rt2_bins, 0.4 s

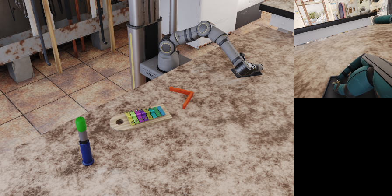R 507 248 15, -62 57 -55, 68 74 0, 4, tips 11 28 104, 13 51 105, 5 37 62. Base. Camera 1352 -1253 967, -63 52 -58, 65 76 -3

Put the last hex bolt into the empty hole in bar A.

0 128 129 127 128 128 128 235 129 127 129 128 128 128 128 128 128 128 128 128
